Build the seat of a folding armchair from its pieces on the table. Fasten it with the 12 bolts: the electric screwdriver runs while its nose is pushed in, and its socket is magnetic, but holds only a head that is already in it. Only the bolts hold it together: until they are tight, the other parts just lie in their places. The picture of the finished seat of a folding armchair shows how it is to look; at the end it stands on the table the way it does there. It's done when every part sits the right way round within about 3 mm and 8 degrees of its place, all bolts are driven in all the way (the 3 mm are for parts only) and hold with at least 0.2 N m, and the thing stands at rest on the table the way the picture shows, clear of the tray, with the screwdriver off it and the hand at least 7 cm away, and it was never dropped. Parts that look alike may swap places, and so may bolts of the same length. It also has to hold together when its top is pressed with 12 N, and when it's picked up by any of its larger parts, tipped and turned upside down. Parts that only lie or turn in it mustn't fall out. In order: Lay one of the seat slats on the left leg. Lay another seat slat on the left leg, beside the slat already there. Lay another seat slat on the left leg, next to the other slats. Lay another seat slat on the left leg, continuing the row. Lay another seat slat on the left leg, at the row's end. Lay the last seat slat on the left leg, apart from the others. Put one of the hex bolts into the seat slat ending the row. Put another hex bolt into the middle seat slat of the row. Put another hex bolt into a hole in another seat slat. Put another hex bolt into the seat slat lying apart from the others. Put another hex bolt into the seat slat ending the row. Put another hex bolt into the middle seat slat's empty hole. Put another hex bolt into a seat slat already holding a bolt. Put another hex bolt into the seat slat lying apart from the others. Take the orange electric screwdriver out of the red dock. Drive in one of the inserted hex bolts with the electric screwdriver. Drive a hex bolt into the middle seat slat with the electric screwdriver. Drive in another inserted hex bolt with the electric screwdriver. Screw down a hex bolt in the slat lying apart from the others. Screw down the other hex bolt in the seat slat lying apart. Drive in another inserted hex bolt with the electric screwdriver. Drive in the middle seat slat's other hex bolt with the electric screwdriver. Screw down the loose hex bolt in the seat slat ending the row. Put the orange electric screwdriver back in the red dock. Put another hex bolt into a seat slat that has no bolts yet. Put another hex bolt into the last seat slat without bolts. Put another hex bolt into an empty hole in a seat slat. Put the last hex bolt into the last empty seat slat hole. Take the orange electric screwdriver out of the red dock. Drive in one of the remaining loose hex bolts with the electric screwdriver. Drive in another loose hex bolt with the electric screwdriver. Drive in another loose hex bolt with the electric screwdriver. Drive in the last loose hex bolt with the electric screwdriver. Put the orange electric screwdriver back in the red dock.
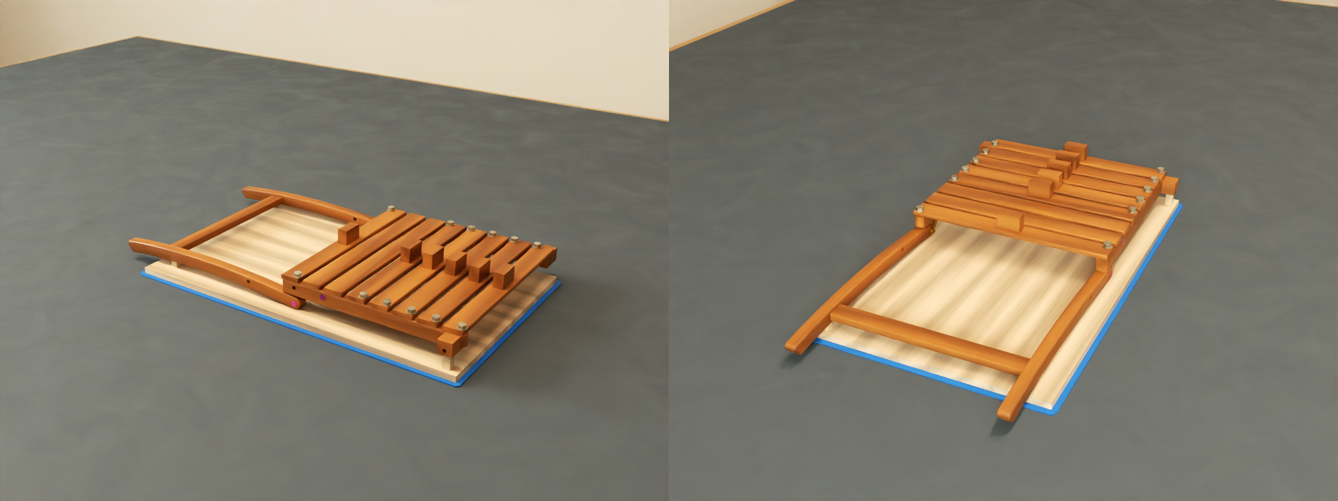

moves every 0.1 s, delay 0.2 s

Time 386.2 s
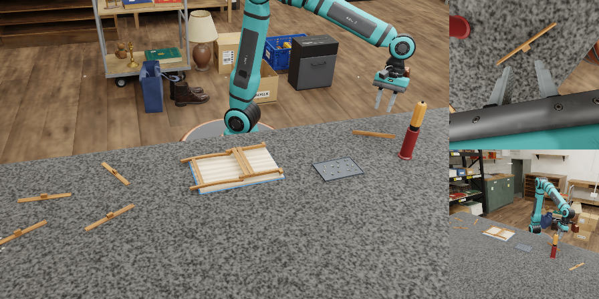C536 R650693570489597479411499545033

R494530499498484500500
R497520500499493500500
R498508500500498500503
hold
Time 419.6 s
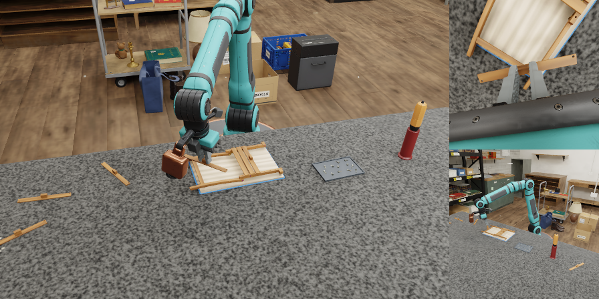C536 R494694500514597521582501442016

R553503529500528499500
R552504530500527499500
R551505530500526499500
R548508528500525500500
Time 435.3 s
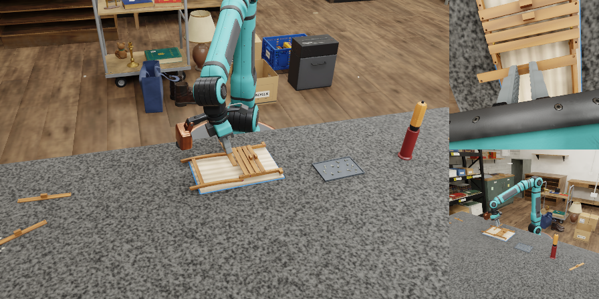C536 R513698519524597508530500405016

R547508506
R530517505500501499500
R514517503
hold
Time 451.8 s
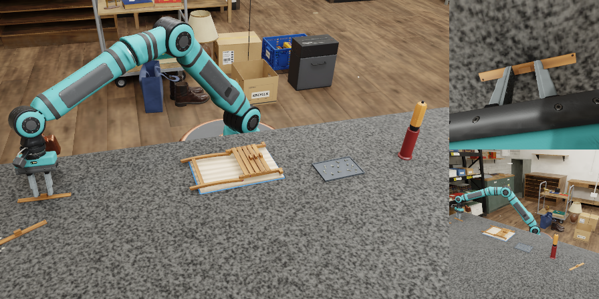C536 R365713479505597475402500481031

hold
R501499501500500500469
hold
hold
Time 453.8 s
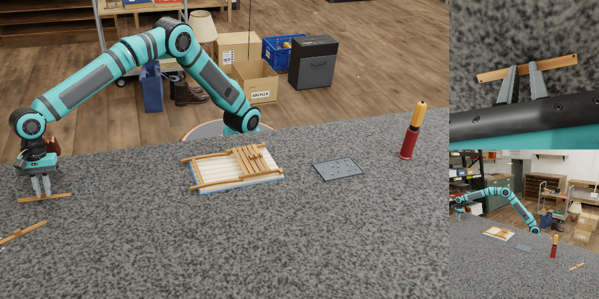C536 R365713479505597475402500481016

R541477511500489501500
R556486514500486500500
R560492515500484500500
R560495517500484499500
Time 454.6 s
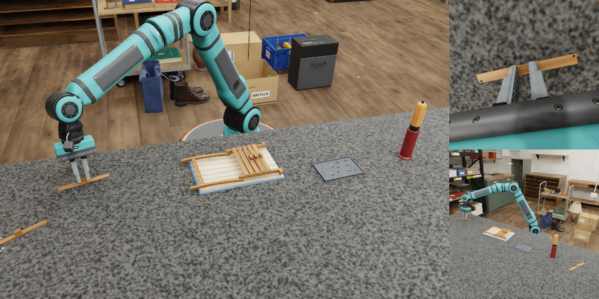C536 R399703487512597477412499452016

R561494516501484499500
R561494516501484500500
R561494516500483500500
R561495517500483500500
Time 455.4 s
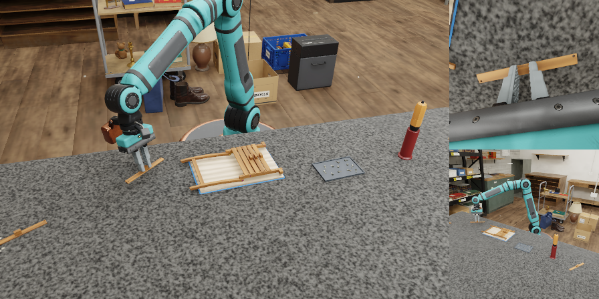C536 R447701499520597485443499418016

R561495516500483500500
R560495516500483500500
R560495516500483499500
R560495517500484499500
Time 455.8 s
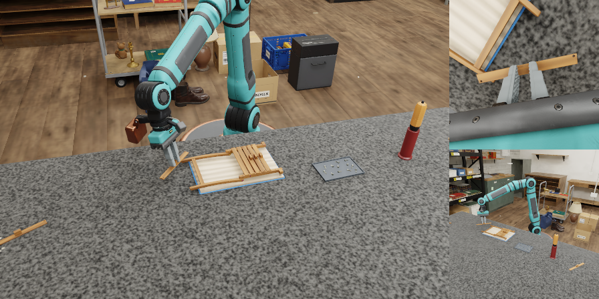C536 R470700504523597489462499408016

R560496518500484499500
R560497518500484500500
R560497518500483500500
R560497517500484499500
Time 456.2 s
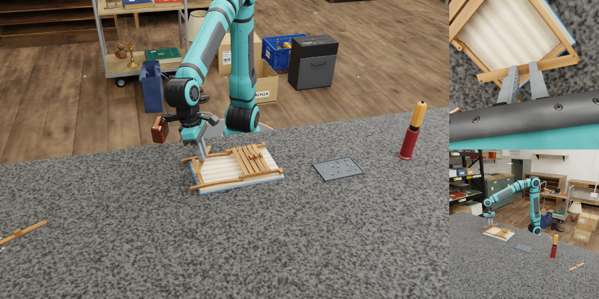C536 R493699511524597494482499402016

R560496516500484499500
R559496515500484499500
R559497516500483500500
R559498516500483499500
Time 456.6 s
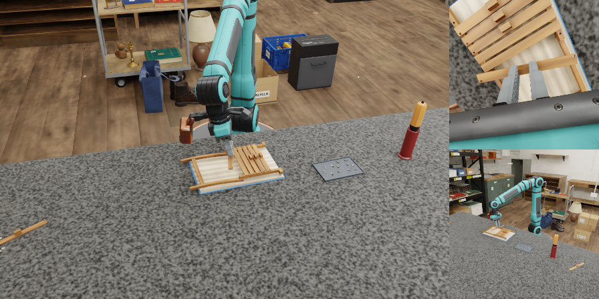C536 R515698516525597500503499400016

R558500517500484499500
R547507514500487499500
R531516509500492500500
R515517504
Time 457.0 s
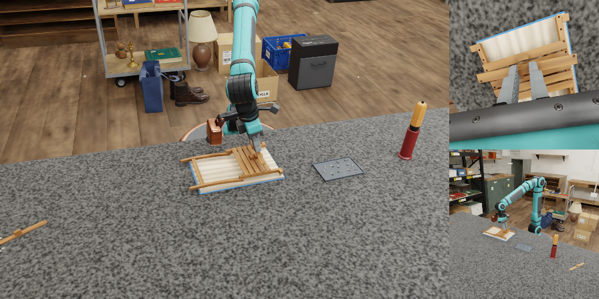C536 R536699522524597505524499403016

R505510501500499499500
R501501501
R500498501500500500500
hold
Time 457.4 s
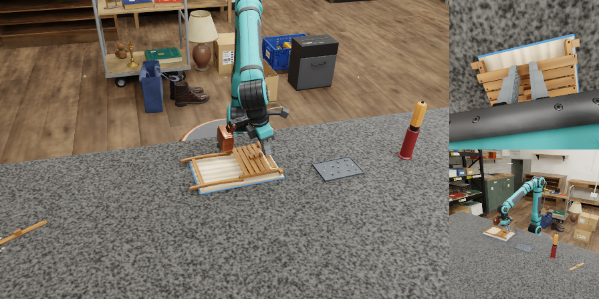C536 R540704523525597506527499404016

hold
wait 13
R500500501
R500503501
R500505501
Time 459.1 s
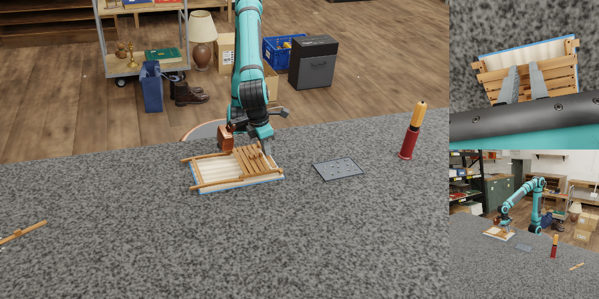C536 R540704523525597506527499404016

R500505501
R500503501
R500502502
R500501502
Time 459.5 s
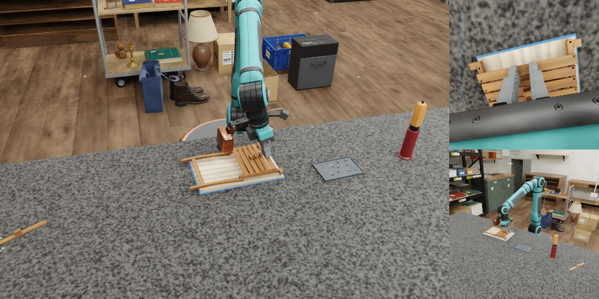C536 R540706523525597506527500404016

R500501501
hold
R500500501500500500515
R501500501500500500510
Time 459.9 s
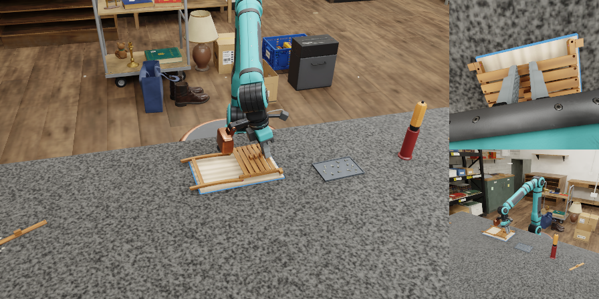C536 R540706523525597507527500404016

hold
hold
hold
hold
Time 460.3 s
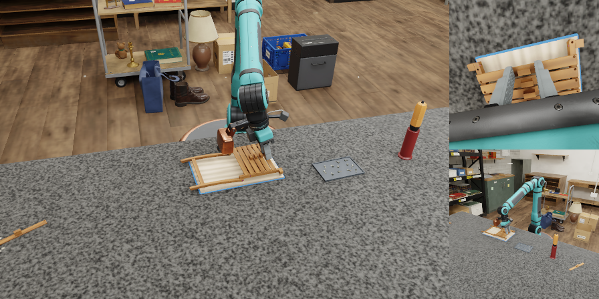C536 R540707523525597507527500404031

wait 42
R500497501
R503487500499499500500
R507474499499497500504
R522467495500491500500
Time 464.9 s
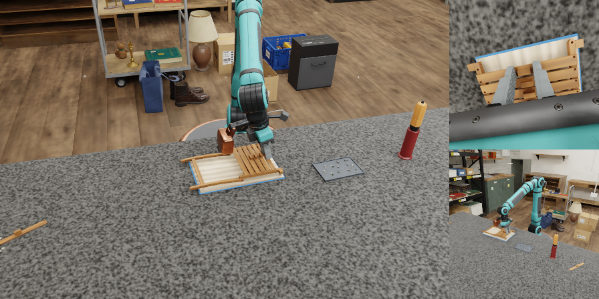C536 R540706523525597507527500404026

R538469490500485500500
R551475486500480500500
R556479485500478500500
R556480486500477500500
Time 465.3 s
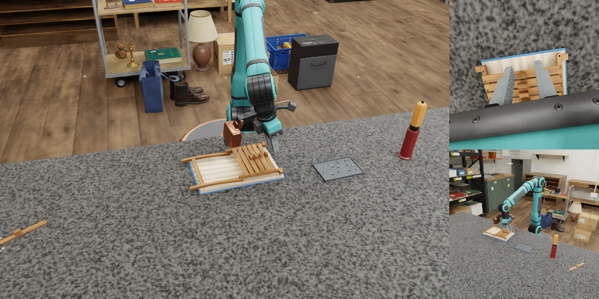C536 R550696520523597509540499408030

R556480486500477500503
R555480485500477499500
R555481483500477499496
R555482483500477499500
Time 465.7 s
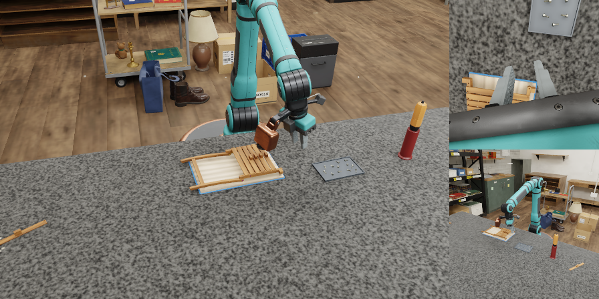C536 R570688514518597516565500424033

R557481484500477499500
R558481485500477499500
R557481485500478500500
R556480485500478500500
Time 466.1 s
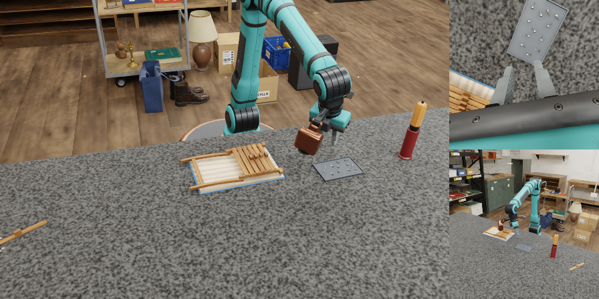C536 R591681507513597521585500447029

R555478485501478499505
R555478485501477499500
R555480485500477499497
R556486492500476500500
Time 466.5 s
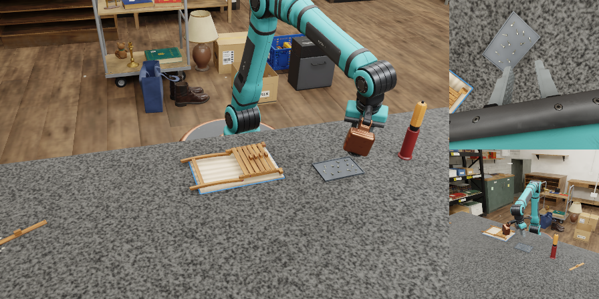C536 R612674501506597524597500474034

R557494500500476500500
R556505513500476500500
R553513523500477499500
R550517530500477499500
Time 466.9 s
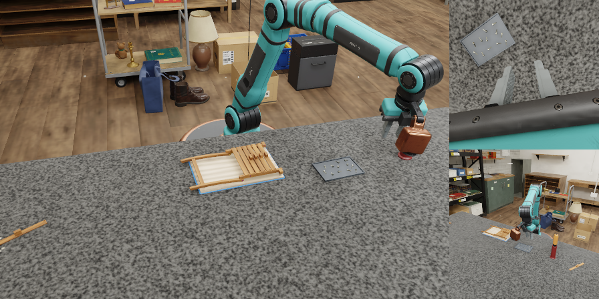C536 R634670498498597525600501505031

R549518531500477499500
R548519531500478500500
R548519531500478500500
R548518531500478500500
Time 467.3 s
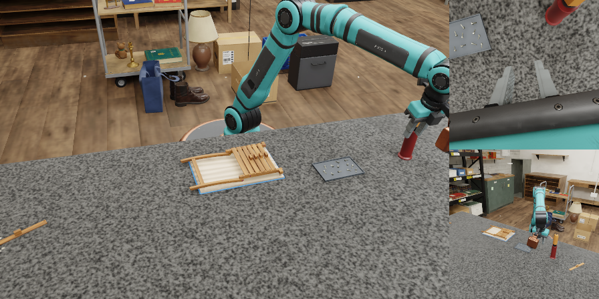C536 R653677508491597523593500536031

R548518532500478499500
R548519531500478499500
R546518530500478500500
R547519528500478500500
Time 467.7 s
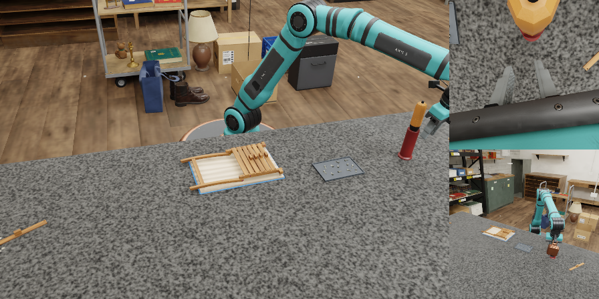C536 R672684520484597520579501561031

R549519529501478500500
R549519530501478499500
R548518531500478499500
R545519531500478499500
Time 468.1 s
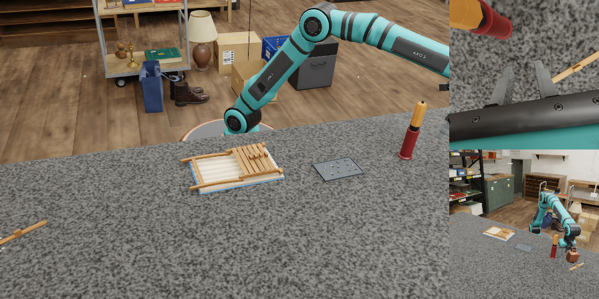C536 R691692530478597514558501582031

R543520530500478500500
R534525523500483500500
R523527514500489500500
R510519506
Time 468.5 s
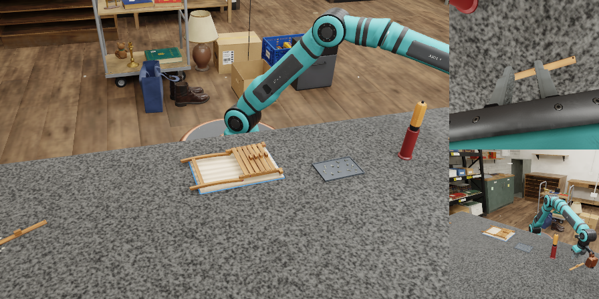C536 R708700542475596508532501595031

R503508502
R500500501500500499500
hold
hold
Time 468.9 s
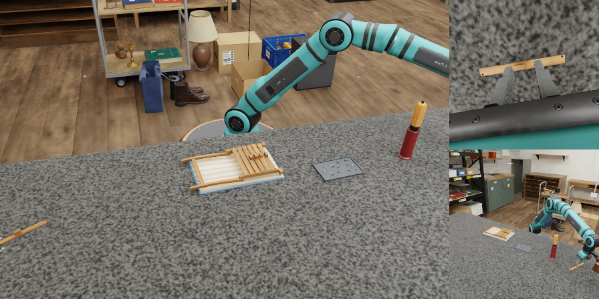C536 R713707544474596506526501597031

hold
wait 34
R498499500
R497504497500502500500
R496509495500504500500
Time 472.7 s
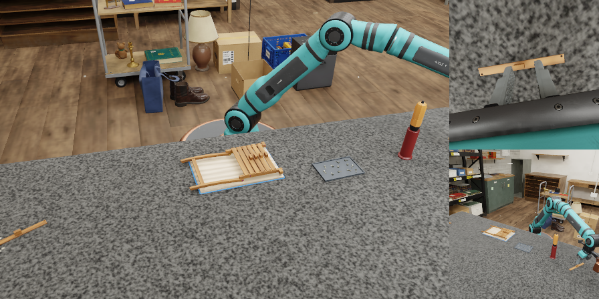C536 R713707544475597506526501597031

R496514494500504500500
R496514496
R497510498
R498504500
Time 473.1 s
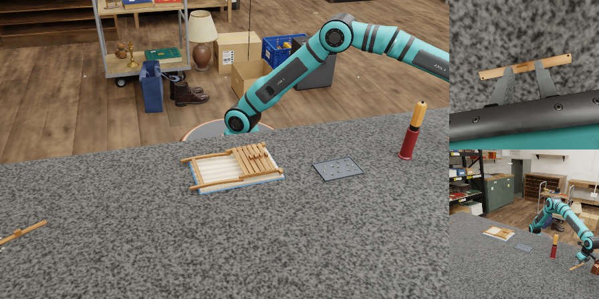C536 R712712542475597507530501596031

R499500500
hold
R500499500500500500468
hold
hold
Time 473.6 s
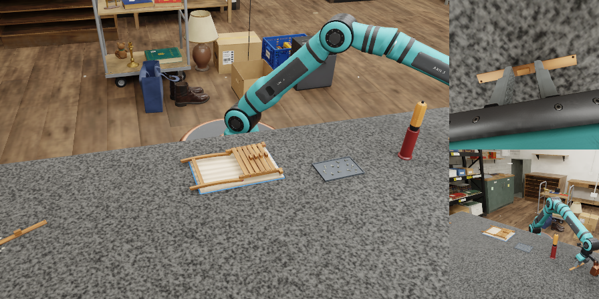C536 R712713542475597507530501596031

hold
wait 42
R498494500
R496482499
R491470494
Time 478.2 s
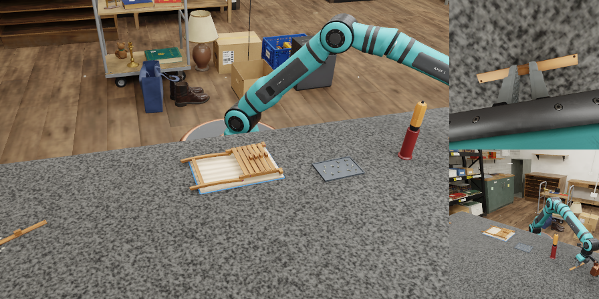C536 R712713542475597507530501596016

R479465482
R467468470500499500500
R460473462
R458476461500499500500
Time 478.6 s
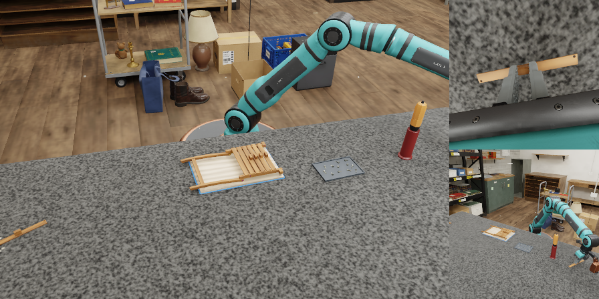C536 R707703538475597507529501596016

R457478460500499500500
R457478460500498500500
R457478460
R458479460
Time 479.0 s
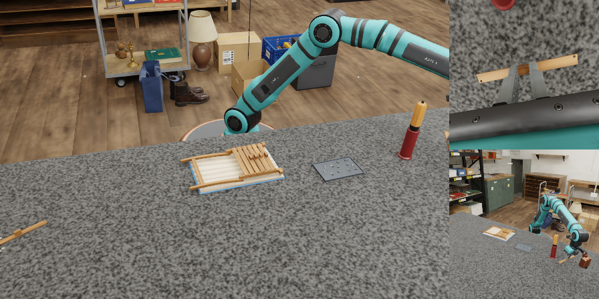C536 R692695523475597507528500596016

R458479460499499501500
R458478461499498501500
R459478463
R459479463500498500500
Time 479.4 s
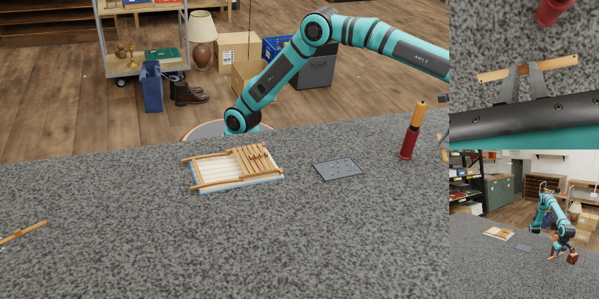C536 R676687508475597507527500596016

R458479461
R457479460500498500500
R458479460
R458479461
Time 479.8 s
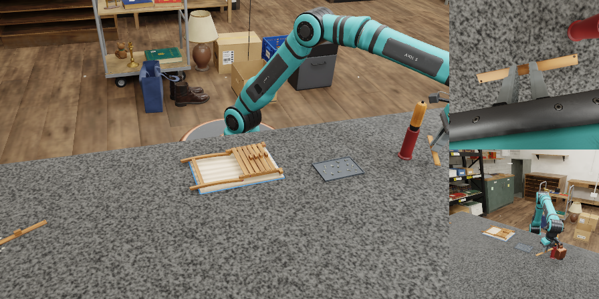C536 R660680494475597507524500597016

R458479462499499501500
R456481464499498501500
R451485471499497500500
R447492483500495500500
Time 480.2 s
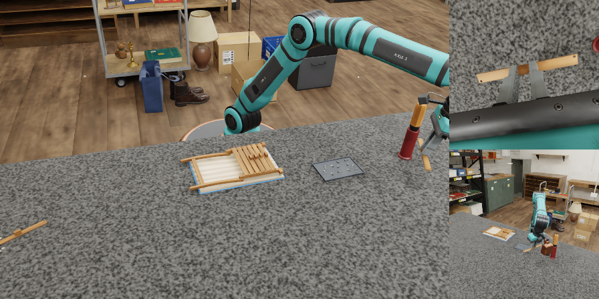C536 R645672479475597506523500597016

R445500502500494500500
R448508518499493501500
R450513528499492501500
R451514532500492500500
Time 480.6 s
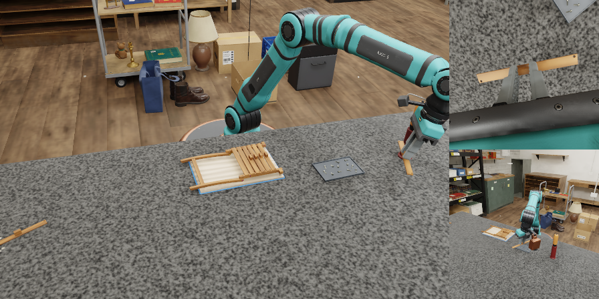C536 R625671474474597505517500599016

R450515531500492500500
R449515531500492500500
R449515531500492500500
R449515532500493500500
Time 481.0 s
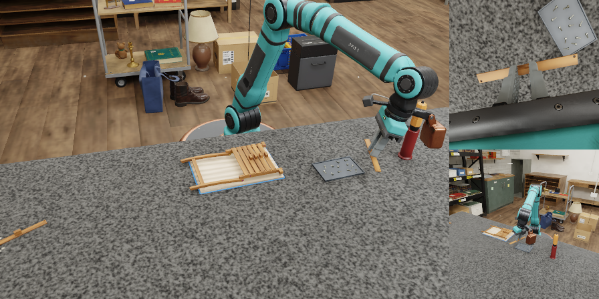C536 R607677486474596501506500600016

R449514531500493500500
R448514531500493500500
R449514531500492500500
R450514532500492501500
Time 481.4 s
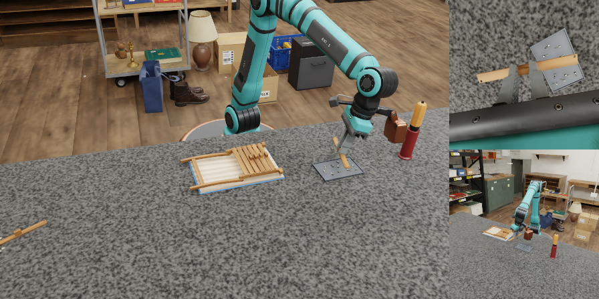C536 R587683497474597499496500600016

R451513531500492501500
R451514530500493501500
R451515530500493500500
R452517531500492500500
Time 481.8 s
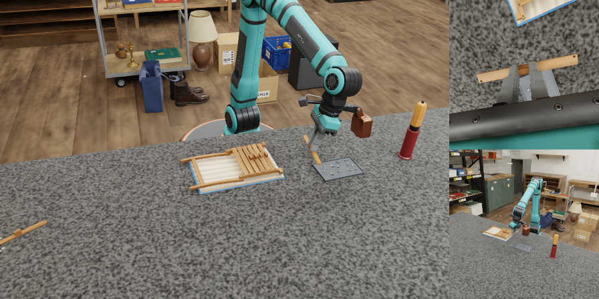C536 R571688508474596496487500599016

R452518531500492500500
R456521527500493501500
R469525519
R484525510500498501500
